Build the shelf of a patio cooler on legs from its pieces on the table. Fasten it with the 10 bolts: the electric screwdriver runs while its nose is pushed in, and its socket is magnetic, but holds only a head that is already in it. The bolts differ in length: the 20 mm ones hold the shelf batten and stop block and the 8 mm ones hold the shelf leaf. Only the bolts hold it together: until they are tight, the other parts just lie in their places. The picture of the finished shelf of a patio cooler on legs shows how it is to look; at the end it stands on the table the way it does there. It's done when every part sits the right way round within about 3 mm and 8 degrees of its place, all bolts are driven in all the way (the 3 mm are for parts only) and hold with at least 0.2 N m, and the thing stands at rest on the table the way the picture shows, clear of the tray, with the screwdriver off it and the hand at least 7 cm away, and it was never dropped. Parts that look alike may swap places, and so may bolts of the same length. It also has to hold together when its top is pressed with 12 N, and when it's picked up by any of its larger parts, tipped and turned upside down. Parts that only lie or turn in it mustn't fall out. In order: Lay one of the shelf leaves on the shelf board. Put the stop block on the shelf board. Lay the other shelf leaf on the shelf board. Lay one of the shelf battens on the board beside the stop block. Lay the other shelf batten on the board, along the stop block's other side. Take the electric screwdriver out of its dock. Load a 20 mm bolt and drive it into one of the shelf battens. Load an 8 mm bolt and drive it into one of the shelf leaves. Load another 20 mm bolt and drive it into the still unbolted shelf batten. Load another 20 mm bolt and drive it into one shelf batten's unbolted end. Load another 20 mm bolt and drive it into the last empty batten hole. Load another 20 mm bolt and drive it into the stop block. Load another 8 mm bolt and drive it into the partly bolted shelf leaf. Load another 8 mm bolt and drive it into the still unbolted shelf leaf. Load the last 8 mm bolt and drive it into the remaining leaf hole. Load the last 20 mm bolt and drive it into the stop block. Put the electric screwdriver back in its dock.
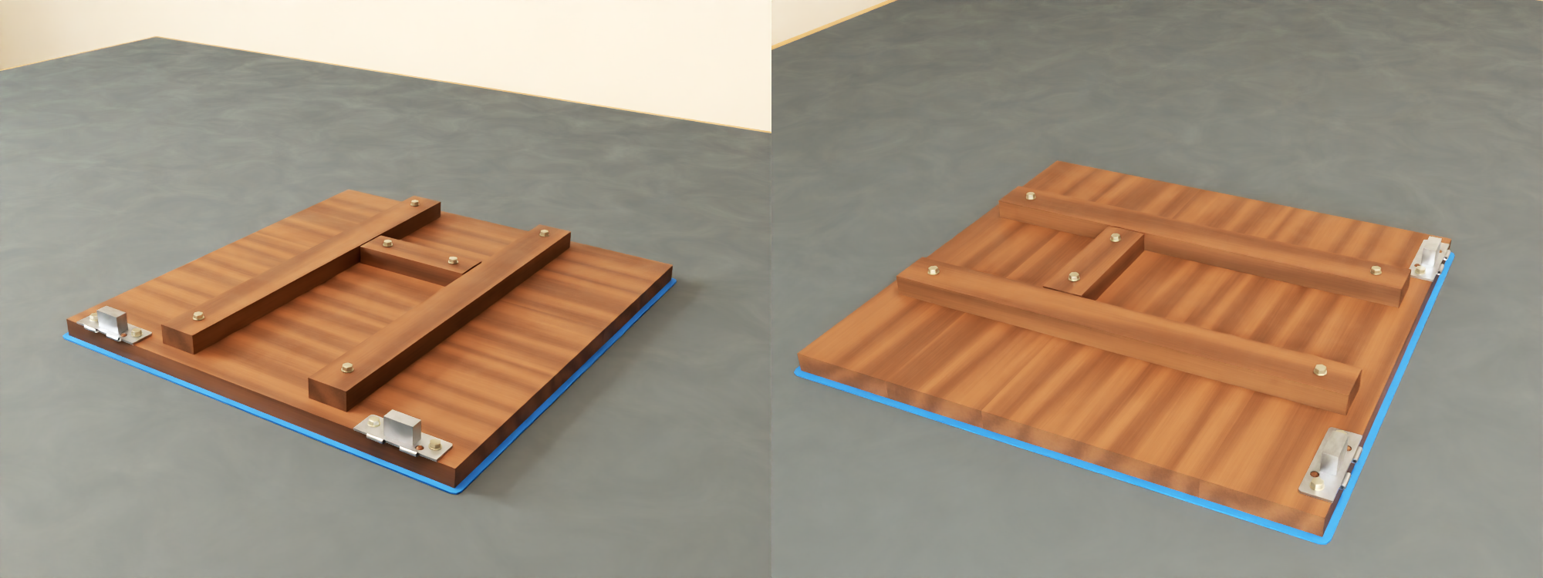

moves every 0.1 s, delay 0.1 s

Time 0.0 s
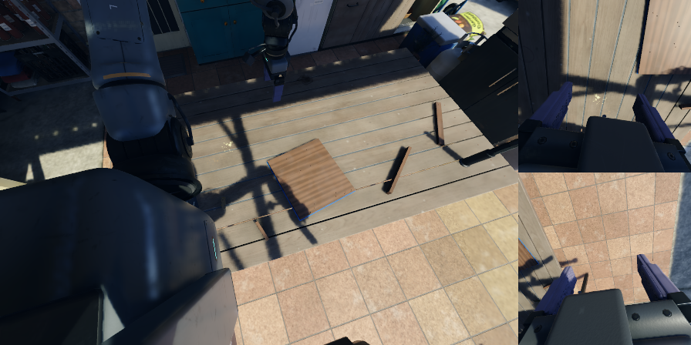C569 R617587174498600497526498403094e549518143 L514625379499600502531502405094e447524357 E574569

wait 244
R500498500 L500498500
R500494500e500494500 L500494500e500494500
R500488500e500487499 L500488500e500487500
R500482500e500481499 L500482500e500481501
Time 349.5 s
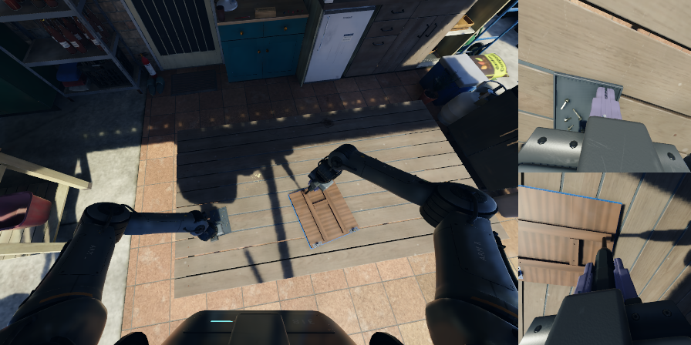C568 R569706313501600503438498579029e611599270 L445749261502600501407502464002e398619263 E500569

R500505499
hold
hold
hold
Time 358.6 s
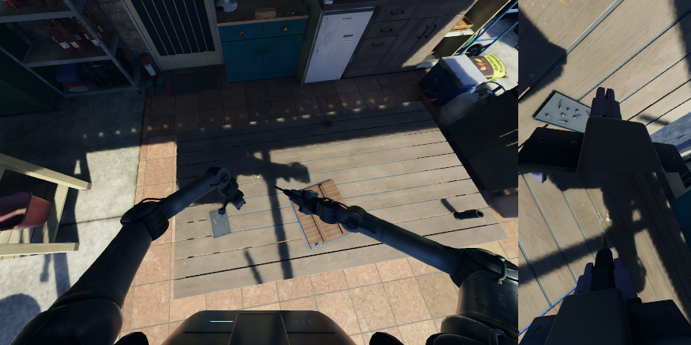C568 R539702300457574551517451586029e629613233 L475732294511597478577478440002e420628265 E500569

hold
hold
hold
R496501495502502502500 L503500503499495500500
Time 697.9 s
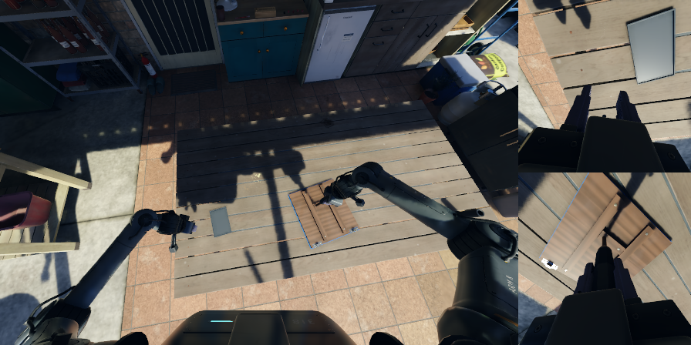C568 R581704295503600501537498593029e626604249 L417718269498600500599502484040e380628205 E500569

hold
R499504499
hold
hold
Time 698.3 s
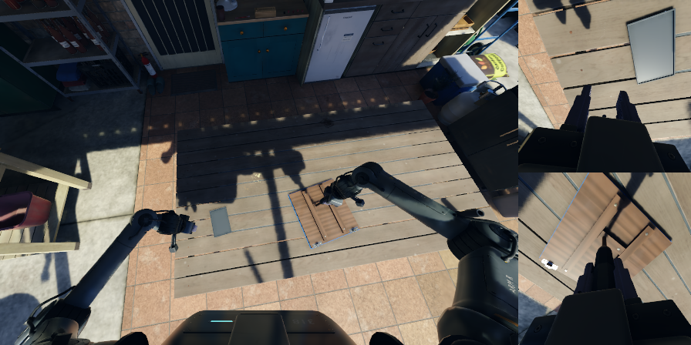C568 R581704295504600501537498593029e626604249 L417718269498600500599502484040e380628205 E500569

R500504500
hold
hold
hold
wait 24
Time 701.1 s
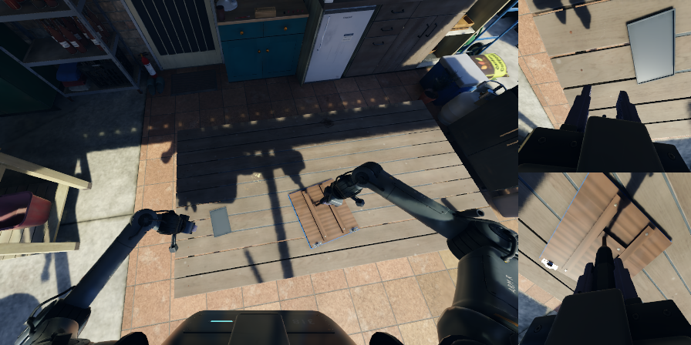C568 R581704295503600501537498593029e626604249 L417718269498600500599502484040e380628205 E500569

hold
hold
hold
hold
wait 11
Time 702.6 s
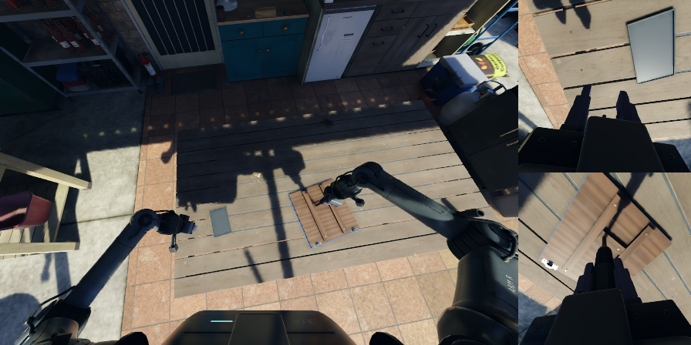C568 R581704295503600501537498593029e626604249 L417718269498600500599502484040e380628205 E500569

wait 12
R500503499
R500493499
R500482499
R500478500
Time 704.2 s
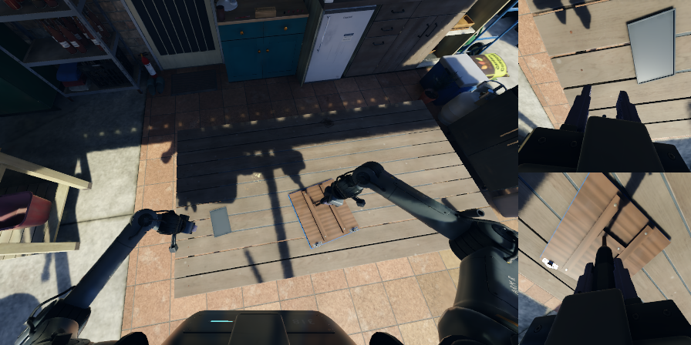C568 R581701295504600501537497593029e628603248 L417718269498600500599502484040e380628205 E500569

R501478502
R500486501
hold
hold
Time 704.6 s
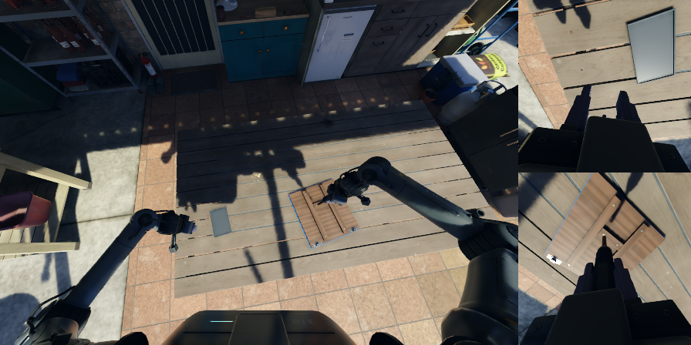C568 R581695295503600501537497593029e629600248 L417718269498600500599502484040e380628205 E500569

hold
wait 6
B501497500
B504490500
B507481500
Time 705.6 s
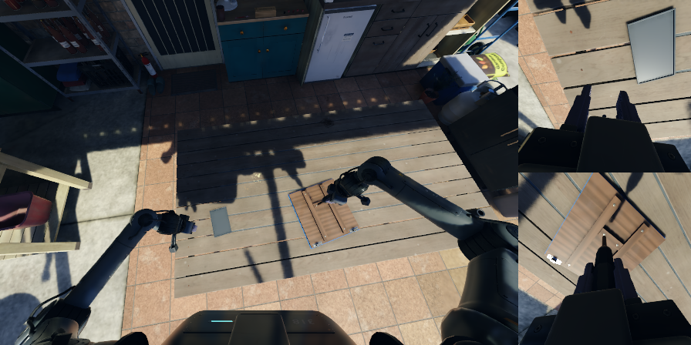C568 R582695296503600501537497593029e630601249 L418718269498600500599502484040e382628205 E500569

B510472500
B514464500
B517456500
B519450500
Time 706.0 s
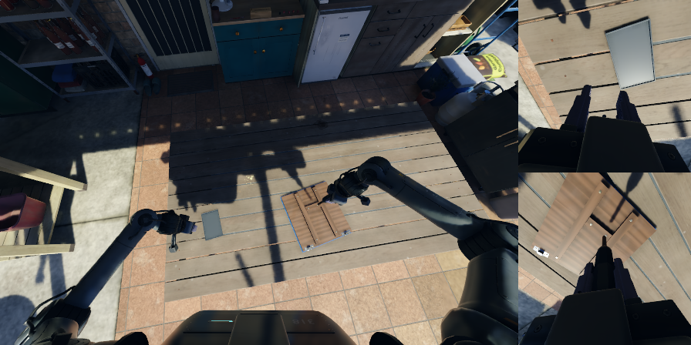C569 R583695294503600501538497593029e631601247 L419718268498600500599502484040e383628204 E500569

B520445500
B521441499
B523438499
B524437500
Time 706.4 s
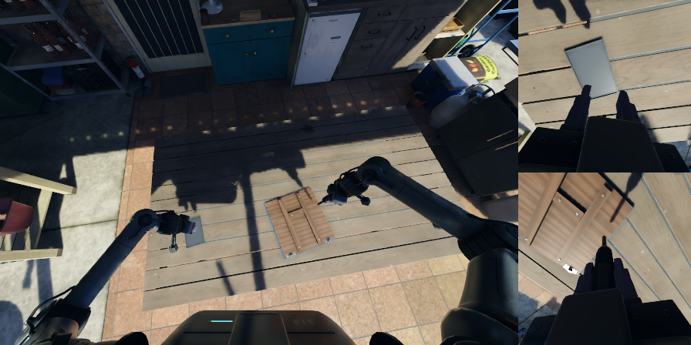C569 R585698297503600501537497593029e630603249 L422720270498600500599502485040e382631204 E500569

L500500501 B524437500
B523439500
B522441500
B520445500
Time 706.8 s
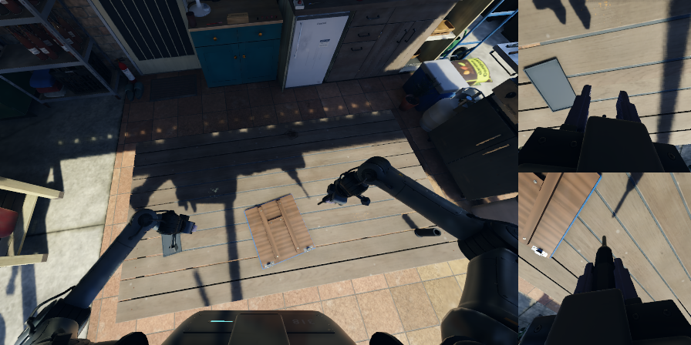C569 R587696294503600501537497593029e635601247 L423719267498600500599502484040e386629203 E500569

B519450500
B516456500
B514463500
B511471500
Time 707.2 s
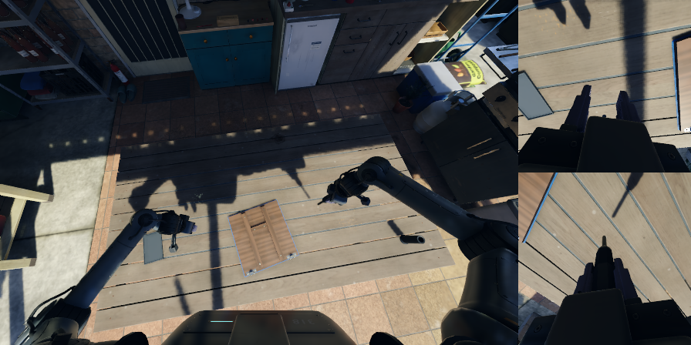C569 R585697289503600501537497593029e633603242 L421720262498600500599502484040e384630197 E500569

B508479500
B504488500
hold
hold
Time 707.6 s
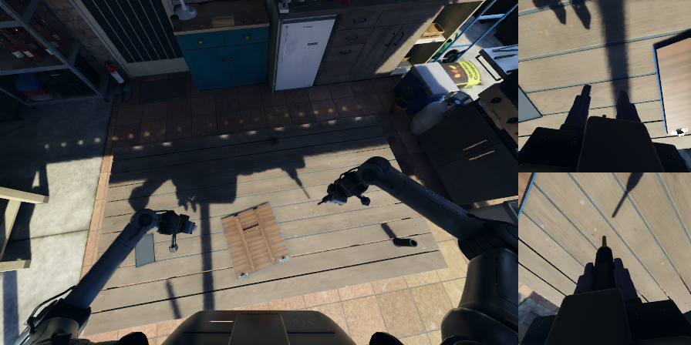C568 R583694293503600501537497593029e632599246 L420717266498600500599502485040e383627201 E500569

hold
hold
hold
hold
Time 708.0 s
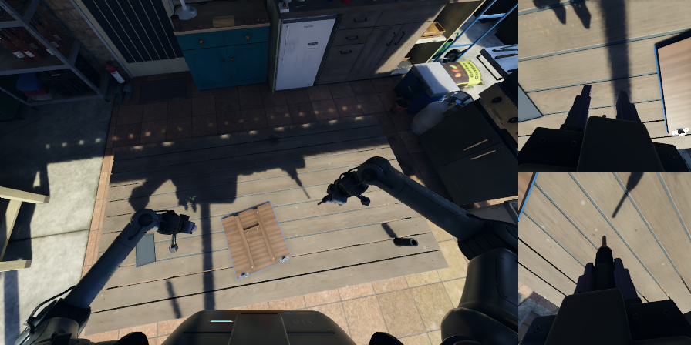C568 R583694293503600501537497593029e632599246 L420716266498600500599502485040e383627201 E500569

hold
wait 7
R507498497
R517496493500501500500
R529493487500502500500
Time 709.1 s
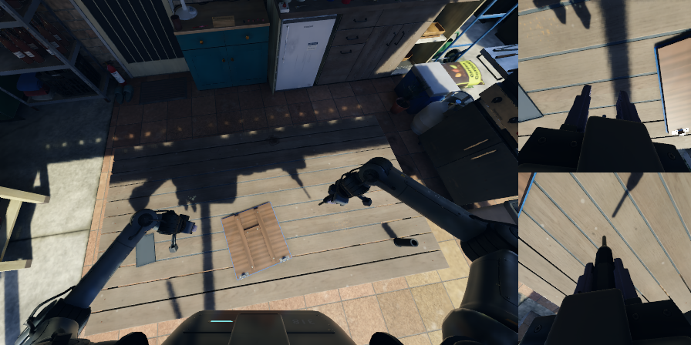C568 R587693292503600501537497593029e634598244 L420716266498600500599502485040e383627201 E500569

R538492484500503500500
R543492481500503500500
R545491480500503500500
R545491478500503500500
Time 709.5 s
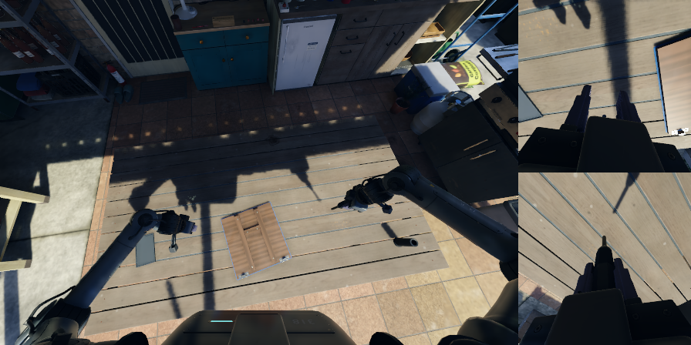C568 R602690285503600501541497591029e640591235 L420716266498600500599502485040e383627201 E500569

R544491478500503500500
R544491479500503500500
R544491481500504500500
R544490480500504499500
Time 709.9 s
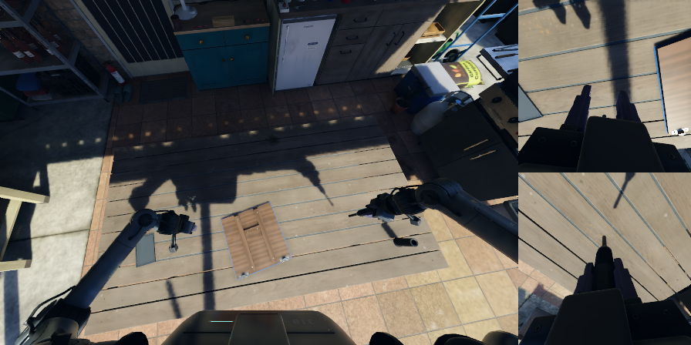C569 R621687276503600501545497589029e647579222 L420716266498600500599502485040e383627201 E500569

R544490479499503499500
R545491480499503500500
R545492481500503500500
R545492481500503500500
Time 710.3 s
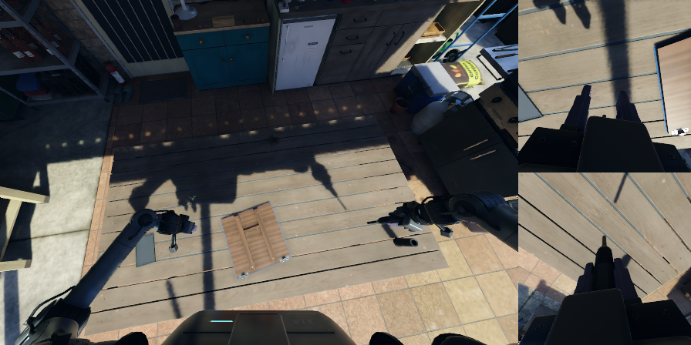C568 R644683266504600501550498586029e650567211 L420716266498600500599502485040e383627201 E500569

R545492481500503500500
R545491481500503499500
R545490480500504499500
R545490478500504500500
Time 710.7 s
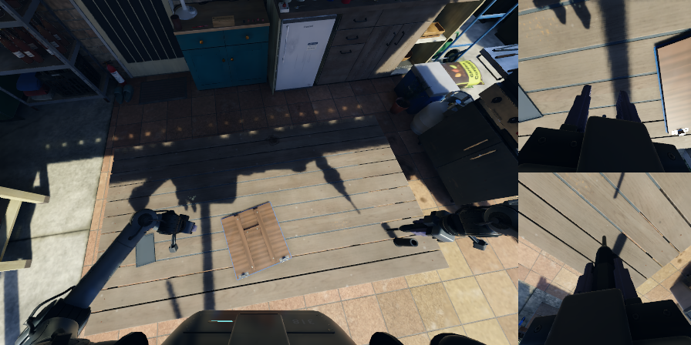C568 R661680259504600500554497584029e650561208 L420716266498600500599502485040e383627201 E500569

R544490477500503500500
R541490480500503499500e500496493
R538491482500503499500
R531493487
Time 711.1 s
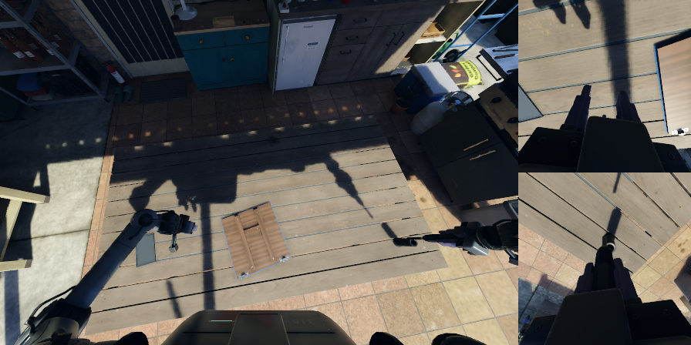C569 R681676249504600501558497581029e649558204 L420717266498600500599502485040e384627201 E500569

R522495490500501500500
R512496495
R505498498
hold
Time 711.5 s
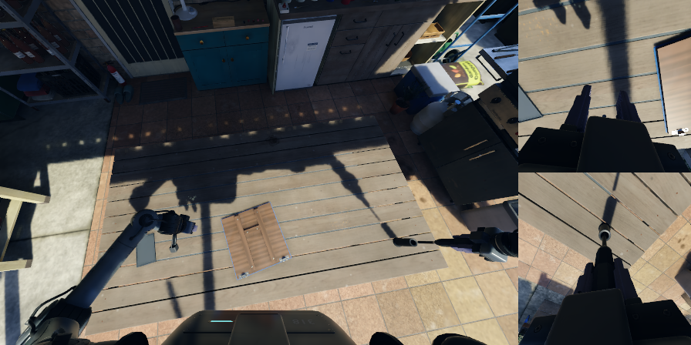C568 R685674246504600501560497580029e646558205 L417716270498600500599502483040e381626206 E500569

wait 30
R500500500
R501508500
R502517499
R501524499
